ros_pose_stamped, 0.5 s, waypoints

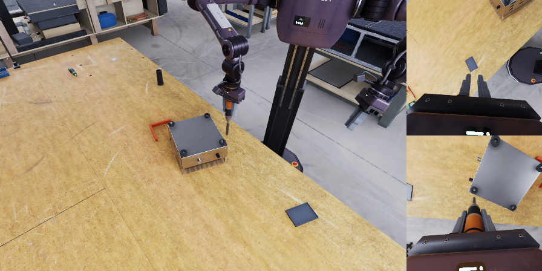R 470 -228 1068, 0 0 -100, -33 -94 0, 32. L 520 216 1173, 30 -30 -91, -95 -16 -26, 15. Base. Camera 1301 -23 1748, -66 -26 -70, -37 93 0
right_pose: {position: {x: 0.4703, y: -0.2275, z: 1.0681}, orientation: {x: -0.985, y: 0.170, z: 0.000, w: 0.002}}
right_gripper: {position: 0.0317}
left_pose: {position: {x: 0.5202, y: 0.2156, z: 1.1729}, orientation: {x: 0.730, y: -0.648, z: 0.216, w: 0.012}}
left_gripper: {position: 0.0154}
base: {forward: 0.0000, left: 0.0000, turn_left: 0.000}

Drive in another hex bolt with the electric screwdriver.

right_pose: {position: {x: 0.4752, y: -0.2297, z: 1.0676}, orientation: {x: -0.985, y: 0.170, z: 0.000, w: 0.002}}
right_gripper: {position: 0.0004}
left_pose: {position: {x: 0.5199, y: 0.2154, z: 1.1729}, orientation: {x: 0.730, y: -0.648, z: 0.216, w: 0.012}}
